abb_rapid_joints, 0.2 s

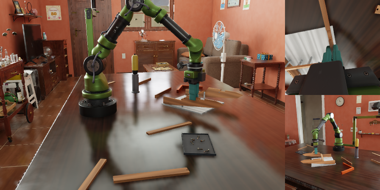R joints 11 30 0 101 -15 57 25, 426 -75 68, 0 0 -100, -77 -64 0, 6. Camera 73 -1130 382, 11 96 -27, 99 -12 -2
MoveAbsJ [10.6,30.5,0.5,100.6,-14.9,57.1,24.8], vmax, fine, tool0;
g_MoveTo 6.5;

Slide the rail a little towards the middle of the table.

MoveAbsJ [11.0,28.2,0.6,104.2,-14.5,55.4,24.5], vmax, fine, tool0;
g_MoveTo 3.4;
